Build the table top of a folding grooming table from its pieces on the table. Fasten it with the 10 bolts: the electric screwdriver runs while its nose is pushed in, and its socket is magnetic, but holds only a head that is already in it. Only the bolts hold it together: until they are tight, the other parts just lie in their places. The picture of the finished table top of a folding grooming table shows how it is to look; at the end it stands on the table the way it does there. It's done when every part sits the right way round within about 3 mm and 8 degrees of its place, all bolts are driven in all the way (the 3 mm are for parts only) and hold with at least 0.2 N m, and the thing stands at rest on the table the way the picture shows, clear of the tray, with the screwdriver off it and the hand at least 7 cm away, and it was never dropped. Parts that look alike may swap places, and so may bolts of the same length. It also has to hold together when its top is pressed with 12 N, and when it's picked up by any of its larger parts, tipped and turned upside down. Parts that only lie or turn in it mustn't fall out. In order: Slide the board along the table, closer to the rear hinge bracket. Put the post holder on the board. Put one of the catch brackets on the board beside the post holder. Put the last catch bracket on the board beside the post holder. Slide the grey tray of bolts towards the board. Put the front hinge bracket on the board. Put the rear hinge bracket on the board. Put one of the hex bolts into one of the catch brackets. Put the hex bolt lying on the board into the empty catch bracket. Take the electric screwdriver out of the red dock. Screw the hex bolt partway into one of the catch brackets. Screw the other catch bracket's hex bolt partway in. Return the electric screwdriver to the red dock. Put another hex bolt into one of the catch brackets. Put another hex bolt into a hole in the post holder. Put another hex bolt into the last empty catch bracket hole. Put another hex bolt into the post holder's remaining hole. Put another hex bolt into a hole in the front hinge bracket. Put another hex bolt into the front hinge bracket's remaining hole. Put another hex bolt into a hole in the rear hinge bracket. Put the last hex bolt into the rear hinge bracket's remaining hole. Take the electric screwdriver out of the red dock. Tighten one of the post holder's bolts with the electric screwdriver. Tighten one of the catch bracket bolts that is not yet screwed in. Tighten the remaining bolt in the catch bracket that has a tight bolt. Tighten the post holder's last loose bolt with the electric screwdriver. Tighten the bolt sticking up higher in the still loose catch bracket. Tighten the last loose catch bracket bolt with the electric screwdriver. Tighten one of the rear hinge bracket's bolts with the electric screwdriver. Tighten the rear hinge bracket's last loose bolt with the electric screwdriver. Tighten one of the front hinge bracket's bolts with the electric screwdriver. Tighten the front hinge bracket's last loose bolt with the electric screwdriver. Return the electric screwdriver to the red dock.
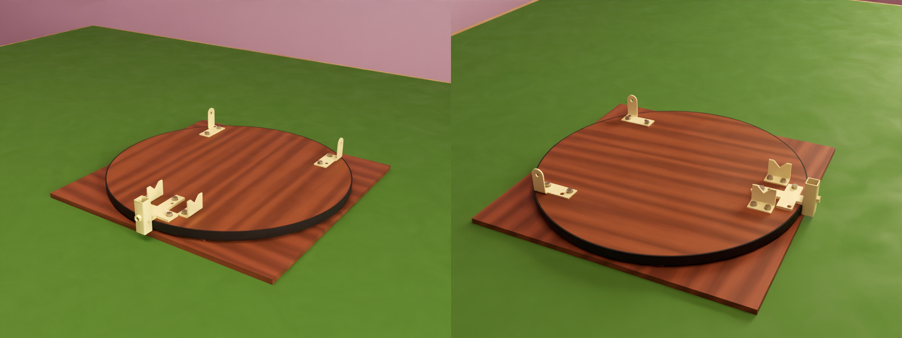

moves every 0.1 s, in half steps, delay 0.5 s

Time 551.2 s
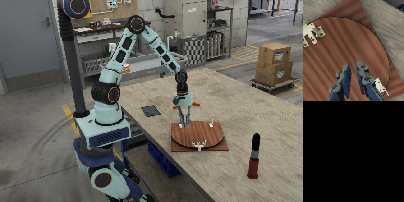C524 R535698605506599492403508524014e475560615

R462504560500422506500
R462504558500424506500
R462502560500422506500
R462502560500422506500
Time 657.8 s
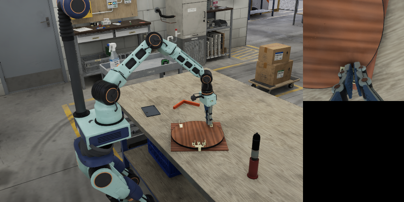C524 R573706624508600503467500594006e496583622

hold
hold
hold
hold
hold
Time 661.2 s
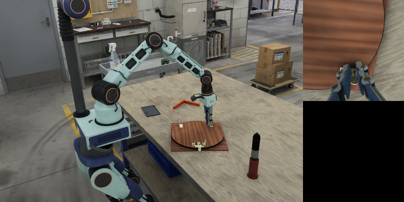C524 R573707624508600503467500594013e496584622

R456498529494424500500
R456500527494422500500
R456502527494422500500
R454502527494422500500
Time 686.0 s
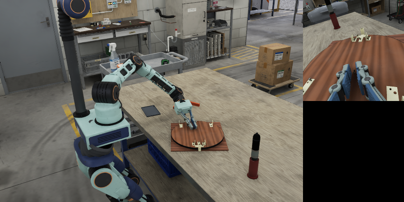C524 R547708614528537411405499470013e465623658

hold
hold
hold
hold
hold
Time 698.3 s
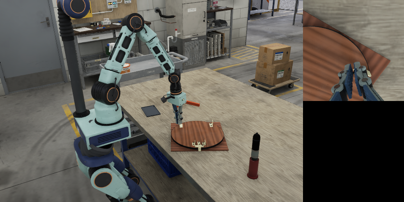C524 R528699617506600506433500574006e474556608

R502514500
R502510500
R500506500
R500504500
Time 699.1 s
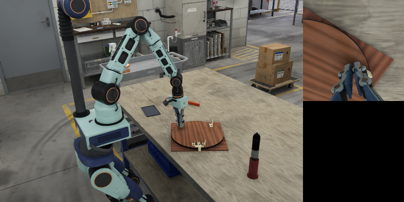C524 R530705619506600506433500574006e479560611

hold
hold
hold
hold
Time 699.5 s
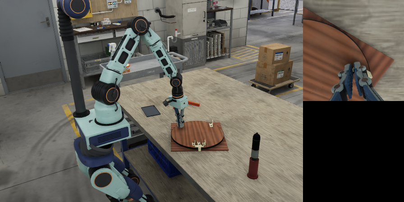C524 R530705619506600506433500574006e479560611

hold
hold
hold
hold
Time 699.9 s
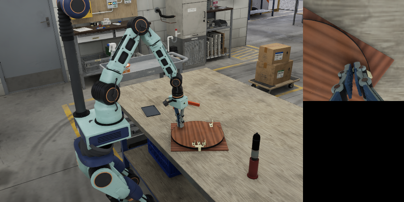C524 R530705619506600506433500574006e479560611

hold
hold
hold
hold
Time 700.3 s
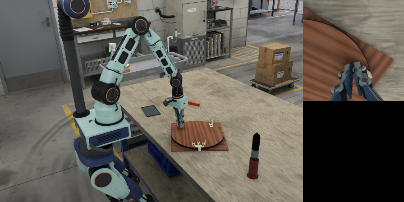C524 R530705619506600506433500574006e479560611

hold
hold
hold
hold
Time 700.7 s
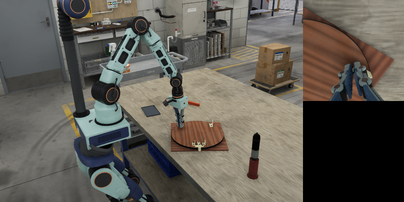C524 R530705619506600506433500574006e479560611

hold
hold
hold
hold
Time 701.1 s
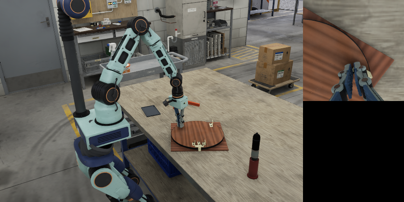C524 R530705619506600506433500574006e479560611

hold
hold
hold
hold
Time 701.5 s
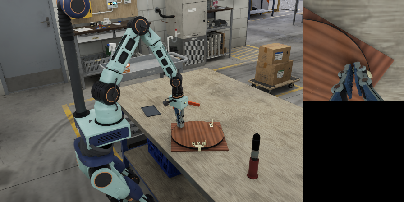C524 R530705619506600506433500574006e479560611

hold
hold
hold
hold
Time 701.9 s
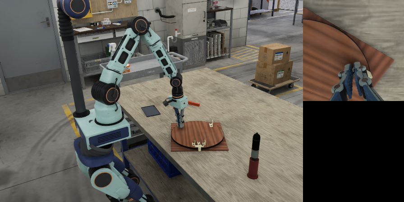C524 R530705619506600506433500574006e479560611

hold
R498502502
hold
hold
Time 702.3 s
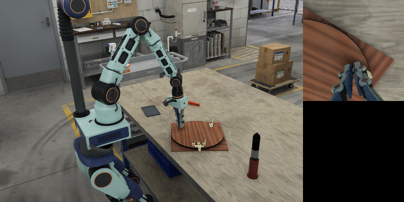C524 R530705619506600506433500574006e479560611

R500502500
hold
R500502500
hold
hold
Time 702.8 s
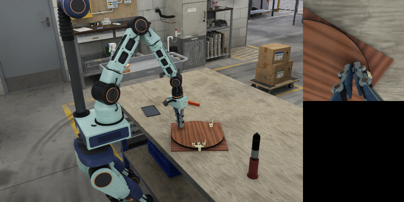C524 R530706620506600506433500574006e479560611

hold
hold
hold
hold
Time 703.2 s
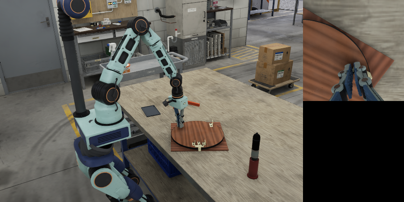C524 R530706620506600506433500574006e479560611

hold
hold
hold
hold
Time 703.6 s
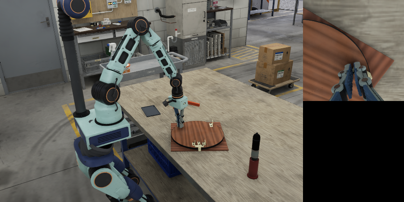C524 R530706620506600506433500574006e479560611

hold
hold
hold
hold
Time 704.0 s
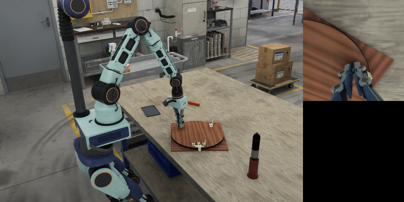C524 R530706620506600506433500574006e479560611

hold
hold
hold
hold
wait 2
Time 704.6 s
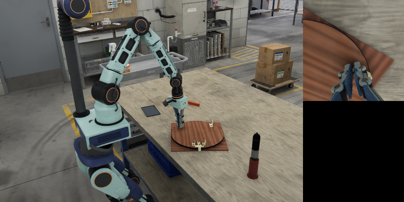C524 R530706620506600506433500574006e479560611

hold
hold
hold
hold
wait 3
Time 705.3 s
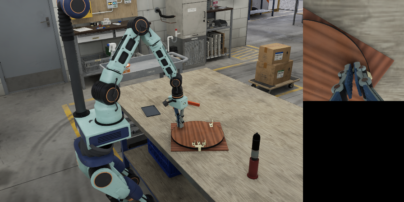C524 R530706620506600506433500574006e479560611

hold
hold
hold
hold
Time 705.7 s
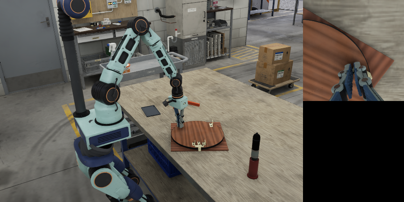C524 R530706620506600506433500574006e479560611

hold
hold
hold
hold
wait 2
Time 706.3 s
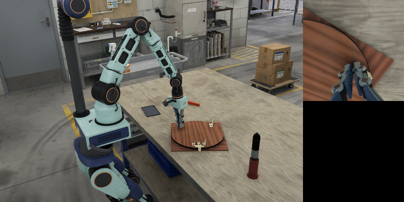C524 R530706620506600506433500574006e479560611

hold
R500502500
R500504500
R500504500
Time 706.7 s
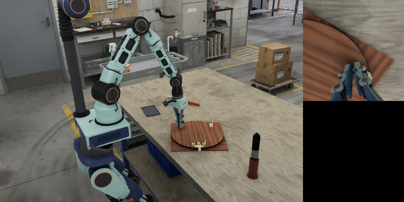C524 R530706620506600506433500574006e479560611

R500504500
hold
R500502500500500500506
hold
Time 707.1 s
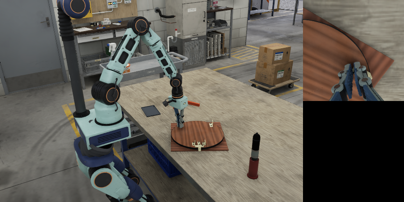C524 R530706620506600506433500574006e480560611

hold
hold
hold
R500498500
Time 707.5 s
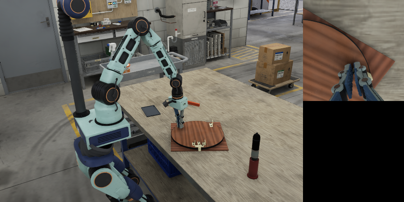C524 R530707620506600506433500574006e480561611

R500494500
R502486500
R500476502
R497462508500496500500
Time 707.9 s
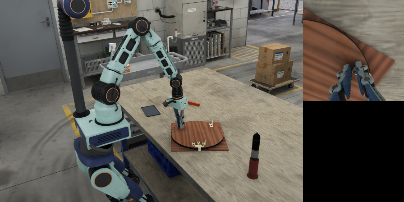C524 R530707619506600506433500574012e480561611

R493450518500488500500
R483462543498472500500
R473486572496454500500
R468504592494444500500
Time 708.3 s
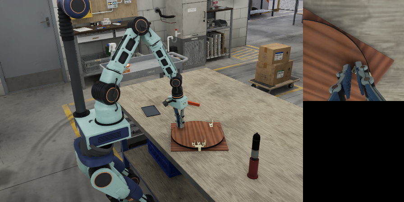C524 R530705619506600506433500574012e479560611

R466508594494440500500
R464506596496438500500
R464508596496440500500
R464508596496440500500
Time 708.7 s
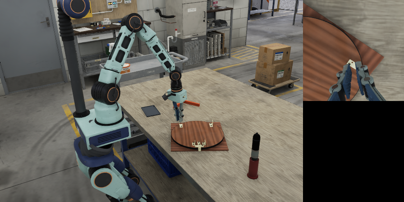C524 R528697624506600506426500567012e472556610

R466508594498440500500
R466506594498440500500
R464506596498440500500e498524530
R464506594498442500500
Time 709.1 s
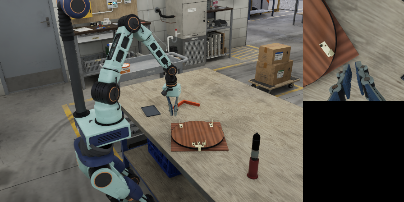C524 R521698644504600504404503529012e468558618

R466506594498440502500
R464506596498438502500
R464506594498440502500
R464506592500442502500
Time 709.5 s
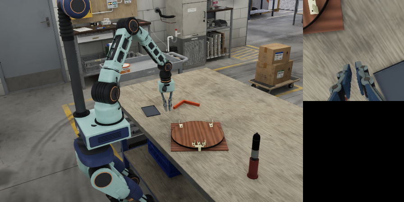C524 R513699665503600502401503483012e465563626

R468508586500446502500
R473506570500456500500
R481504547502470500500
R490502523502484500500
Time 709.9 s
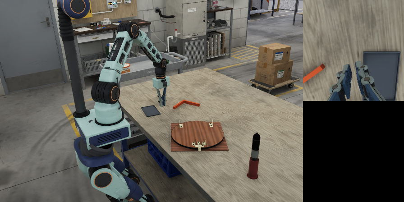C524 R505701685501600500419501442012e465570634

R499500508
R500500502
hold
hold
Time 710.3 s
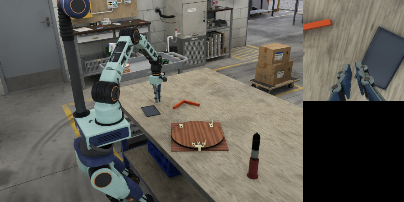C524 R498702703500600499448499415012e465578641

hold
hold
hold
hold
